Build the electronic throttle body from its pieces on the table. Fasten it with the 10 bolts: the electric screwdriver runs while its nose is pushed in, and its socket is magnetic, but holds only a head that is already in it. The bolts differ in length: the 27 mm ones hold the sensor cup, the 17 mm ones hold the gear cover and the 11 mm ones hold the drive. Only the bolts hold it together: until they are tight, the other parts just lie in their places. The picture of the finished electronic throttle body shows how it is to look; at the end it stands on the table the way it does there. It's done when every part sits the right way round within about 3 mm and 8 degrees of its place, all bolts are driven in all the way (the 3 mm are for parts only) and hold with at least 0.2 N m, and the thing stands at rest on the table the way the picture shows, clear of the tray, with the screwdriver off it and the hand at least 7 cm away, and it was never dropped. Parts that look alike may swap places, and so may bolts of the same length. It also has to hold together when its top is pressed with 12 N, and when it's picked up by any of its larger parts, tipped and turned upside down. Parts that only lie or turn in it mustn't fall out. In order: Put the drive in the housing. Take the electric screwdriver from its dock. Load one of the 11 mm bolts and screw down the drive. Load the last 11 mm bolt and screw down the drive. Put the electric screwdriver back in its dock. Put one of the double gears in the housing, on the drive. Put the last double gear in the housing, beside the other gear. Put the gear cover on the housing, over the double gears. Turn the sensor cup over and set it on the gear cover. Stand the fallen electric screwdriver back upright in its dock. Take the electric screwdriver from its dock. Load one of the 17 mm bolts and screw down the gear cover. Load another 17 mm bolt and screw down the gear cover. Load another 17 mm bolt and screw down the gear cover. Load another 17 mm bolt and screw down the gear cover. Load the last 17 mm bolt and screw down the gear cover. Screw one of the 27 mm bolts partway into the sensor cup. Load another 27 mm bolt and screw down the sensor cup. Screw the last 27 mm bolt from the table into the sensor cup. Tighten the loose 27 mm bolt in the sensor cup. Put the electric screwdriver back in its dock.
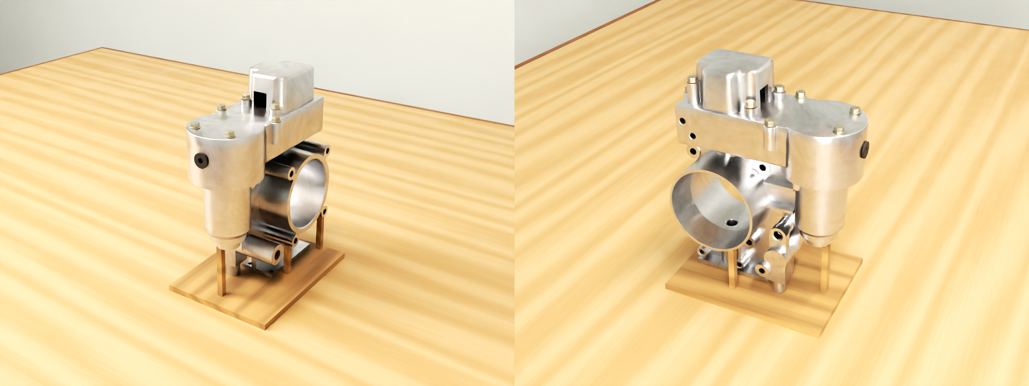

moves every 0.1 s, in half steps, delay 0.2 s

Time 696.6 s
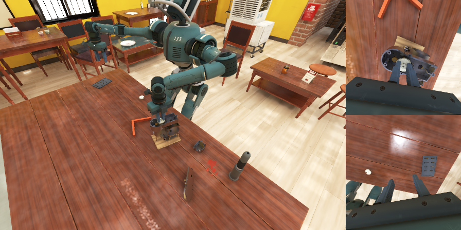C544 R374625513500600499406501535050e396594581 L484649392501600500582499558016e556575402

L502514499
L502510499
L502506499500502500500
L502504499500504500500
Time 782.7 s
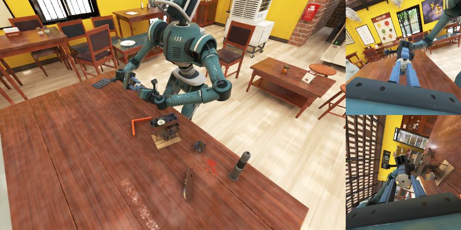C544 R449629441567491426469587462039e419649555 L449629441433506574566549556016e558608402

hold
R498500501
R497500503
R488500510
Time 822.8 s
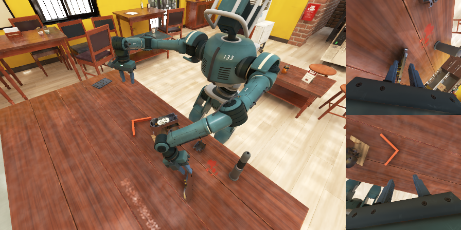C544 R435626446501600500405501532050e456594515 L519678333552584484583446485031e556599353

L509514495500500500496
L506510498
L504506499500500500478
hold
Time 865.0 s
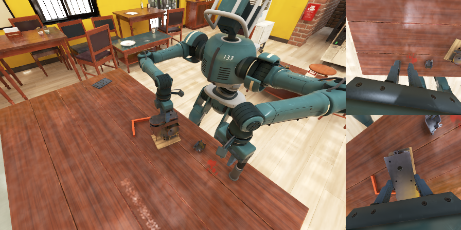C544 R489647394500600501544501410058e461599463 L548625320500600500449500586024e621567338

hold
R502502499
R502502501
R501500502
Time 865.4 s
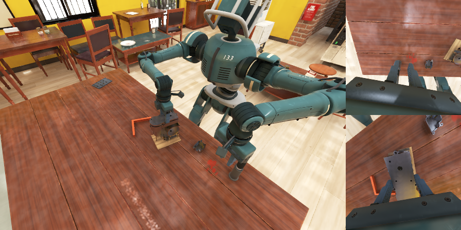C544 R489648394500600501544501410058e461600463 L548625320500600500449500586024e621567338

R499500502
R498500501
hold
hold
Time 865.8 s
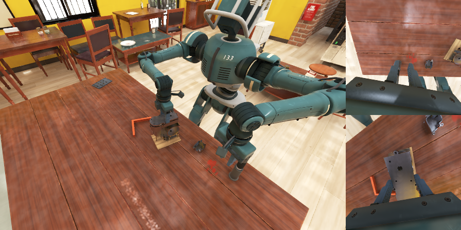C544 R489648395500600500544500410058e461600463 L548625320500600500449500586024e621567338

R502502499
R502504499
R500506500
R500506500
R500508500
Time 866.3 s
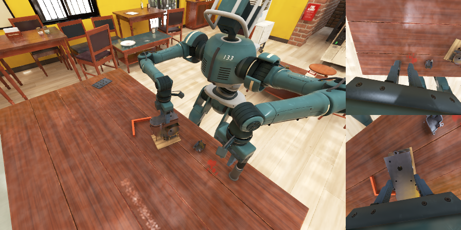C544 R490649394500600501544501410058e461600463 L548625320500600500449500586024e621567338

hold
hold
hold
hold
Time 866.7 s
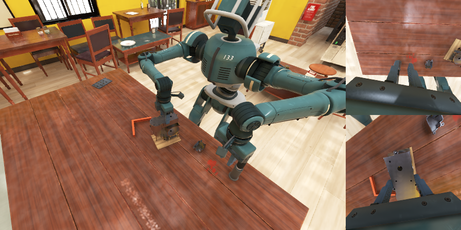C544 R489650394500600501544501410058e461601463 L548625320500600500449500586024e621567338

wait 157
L499504504
L497512511500498500500
L497524524500496500500
R500502500500500500514 L496534537500494500512
R500502500500500500510 L492544550500490500500
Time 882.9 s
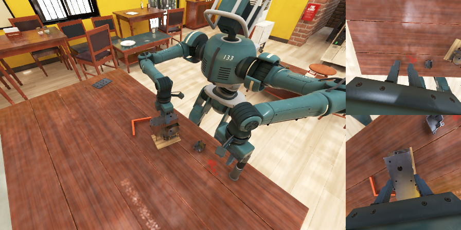C544 R489650394500600501544501410058e461601463 L547627322500600500448500585024e621567338

L489554562500488500527
R500498500 L486562573502488499500
R500494500 L486564577500488500523
R500486500 L486566577500488500500
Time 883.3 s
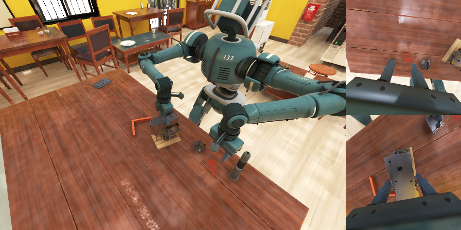C544 R490650394500600501544501410068e461601463 L546637334500600500442500581047e620569338

R500478500500500500504 L486566579500488500508e466524489
R497470503 L486564577501488502500
R493464506 L485564575501486502500
R482458518 L489564574502486499500
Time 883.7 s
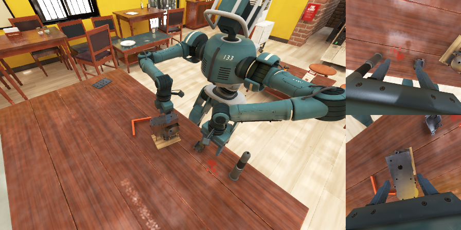C544 R489646394500600501544501410072e461600463 L543651351501600500435501576068e613572336

R469458528 L493564573502488499500
R456464540 L493562567501490502500
R446472550500500500505 L494558556501490502500
R437478561 L494552542500492500500
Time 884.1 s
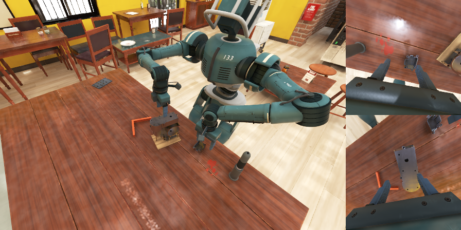C544 R485638399500600500544500410072e459595467 L540665366501600500428500569068e602577335

R428482567 L495542531500496500500
R426484568500500500497 L495530518
R426482566 L498520507
R426484566 L498510501500498500500
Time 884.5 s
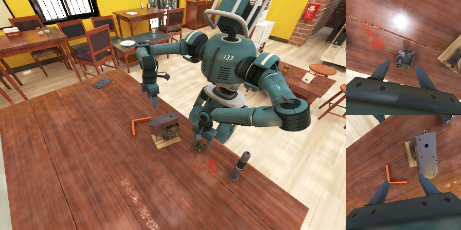C544 R470633412500600500544500410077e455594482 L539676375500600500425500566068e592583335

R426486568e498488571
R426486566
R427484563
R431486562
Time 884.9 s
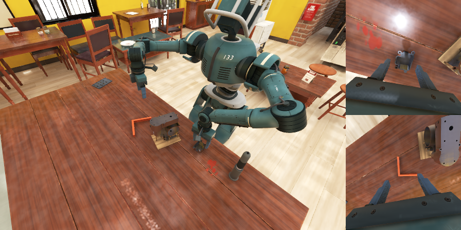C544 R455630427500600500544500410074e453592498 L539677375501600500424500565068e590585335

R434488559
R443490555
R455492545
R470494532
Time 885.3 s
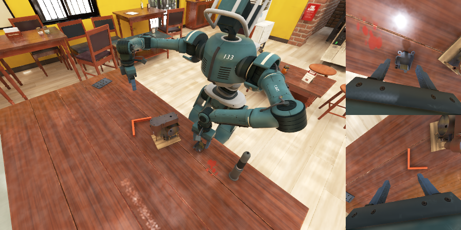C544 R440627440500600500544500410074e454591510 L539677375500600500424500565068e590584335

R480496518
R490496509
R497498503
hold
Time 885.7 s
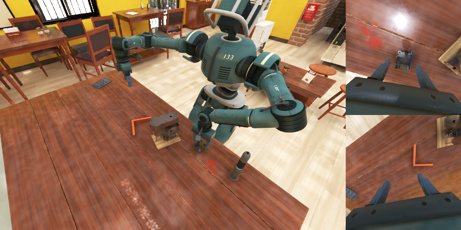C544 R434626446500600500544500410074e456591515 L539677375500600500424500565068e590584335

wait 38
L500502500
L500510500
L501518502501500502503
L499528502499500502500
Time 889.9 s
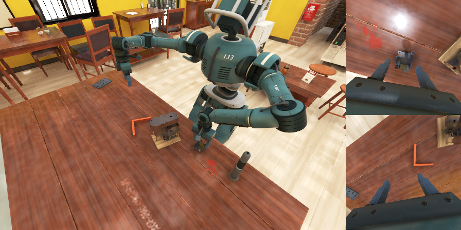C544 R434626446500600500544500410074e456590515 L539678375500600500424500565068e590585335

L499532502499500502493e496528499
L499530502
L500522500500500500495
L499516498
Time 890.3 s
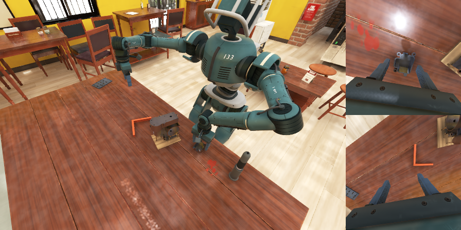C544 R434625446500600500544500410074e456590515 L539683376499600500424500566067e589589335

L499510498500500500460
L500504500500500500460
L500500500500500500460
L500500500500500500490
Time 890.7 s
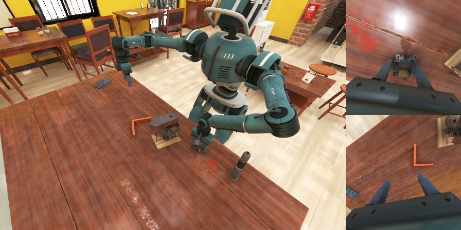C544 R434626446500600500544500410074e456590515 L538687375499600500424500566053e588591336

L500500500500500500490
L500500500500500500490
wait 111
L500494500
L500488500
L500478500501500502500
L500468500501498502500
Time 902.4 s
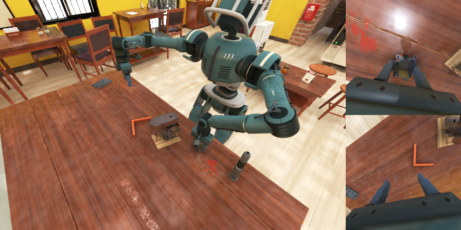C544 R434626446500600500544500410074e456590515 L539686375500600500424500566052e588591336

R505500496498504499500 L499452502506496507500
R513500494497510497500 L495436506514492511500
R526500488495522491500 L494422508524488518500
R536500481492532488500 L492414509534484523500e596478494
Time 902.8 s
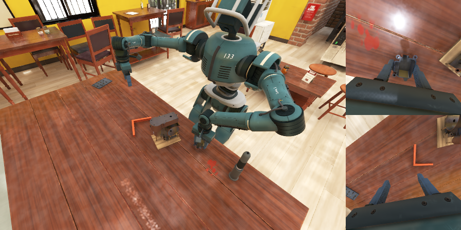C544 R434626446500600500543500410074e456590515 L538679376497600501424497564052e592588335

R553500474489544483500 L489402512544480529500
R564500468487556477500 L486392515551478533500
R573500466488562472500 L486388517556478533500
R576500463488566468500 L484386515558478533500
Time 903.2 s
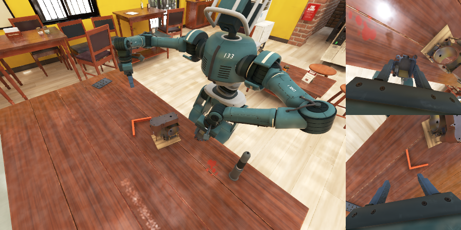C544 R442626442508599493521491403074e456591516 L537661378479595523420470551052e612583334

R576502463492566465500 L482390516562480532500
R576502461492566461500 L480394518563482529500
R578500462496564457500 L477408528564484527500
R578496462498562457500 L472424540564488525500
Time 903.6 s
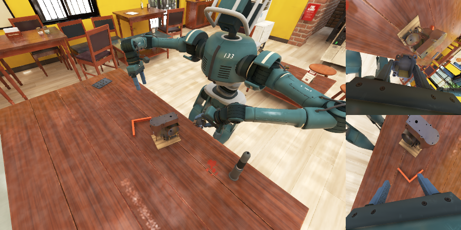C544 R458626434523595477472484405074e457593518 L534637381453570553425436518052e633587337

R576496463501560454500 L461444551566490524500
R575498463502560449500 L451462559566494524500
R573498464505556448500e502506508 L447486560565498522500
R573500464507552448500 L450506557565500522500e436602496
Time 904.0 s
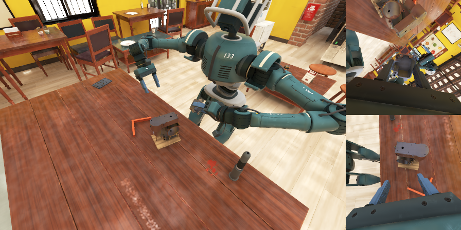C544 R475625426537584462429499429074e457596520 L528620389437530572439424478052e636593339

R573498464509548447500 L460524547563500521500
R575500463510546443500 L469534536561502522500
R573500464511542445500 L480540523551504518500
R569500465510536449500 L489544512542504515500
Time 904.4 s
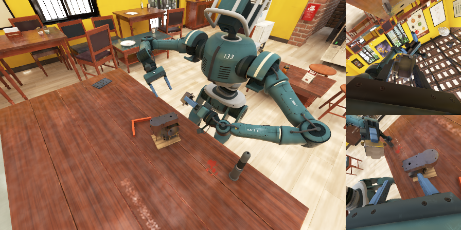C544 R491625418550570448414533462074e457598520 L517620400435484575451434443052e623613338

R558502470509528460500 L495538506531504512500
R543502477507522469500 L499524502521502506500
R528502483504514480500 L500512500509502503500
R517504489503508489500
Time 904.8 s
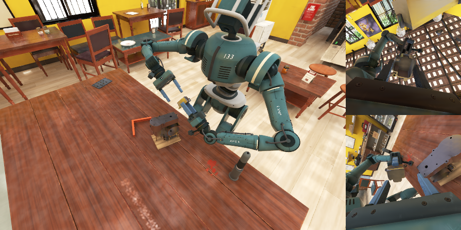C544 R505625410557554438425565488074e457602517 L514629403441454566456450426052e615632346

R508502493 L500502500500500500500
hold
R500500500
hold
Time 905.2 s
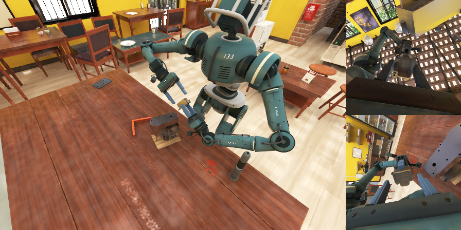C544 R510626408558550436432573495074e457603515 L514630403442450564456453424052e614634347

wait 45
R503502497
R508506491498502501503
R512510486
R516512483498502501496
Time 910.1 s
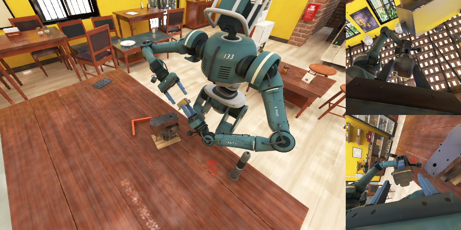C544 R510626407558550436432573495074e457603515 L514630403442450564456453424052e615634347

R514510483
R511510488500502500494
R508508491
R505504494500500500460
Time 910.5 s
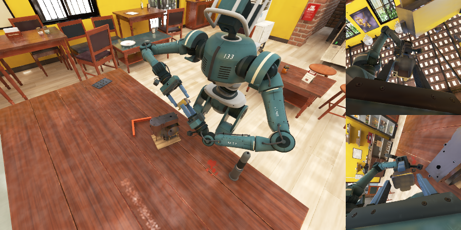C544 R513628404557549434431573495068e456604511 L514630403442450564456453424052e615634347

R501502498500500500460
R500500500500500500460
R500500500500500500490
R500500500500500500490
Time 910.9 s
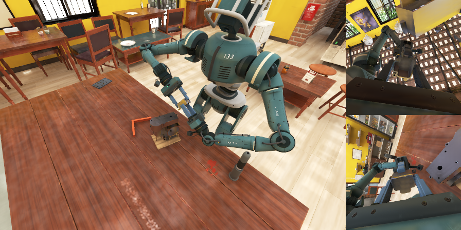C544 R514629403557549434431573495057e456605509 L514630403442450564456453424052e615634347

R500500500500500500490
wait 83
L500500500500500500514
L500500500500500500512
hold
hold
hold
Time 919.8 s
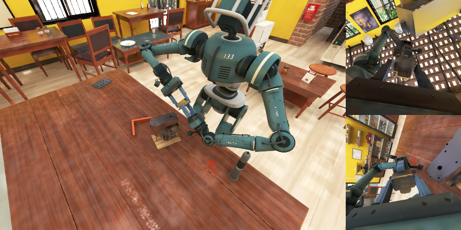C544 R514629403557549434431573495056e456605509 L514630403442450564456453424064e615634347

hold
L503502497
L510508491
L516512483
L524518474
R500500500501498504500e499490496 L530522466
